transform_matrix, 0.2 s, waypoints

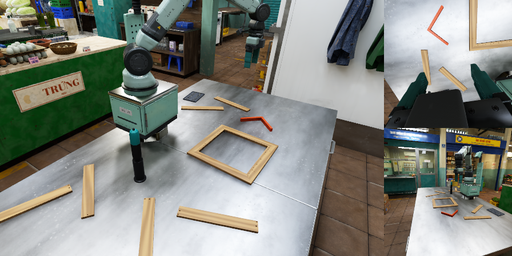R 358 375 334, 0 0 -100, -1 -100 0, 89. Camera 711 -725 649, -45 72 -53, 84 54 2
matrix: 1.000 -0.005 0.000 0.358 -0.005 -1.000 -0.002 0.375 0.000 0.002 -1.000 0.334; gripper: 0.089

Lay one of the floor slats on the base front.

matrix: 0.999 -0.040 0.000 0.351 -0.040 -0.999 -0.002 0.397 0.000 0.002 -1.000 0.321; gripper: 0.079
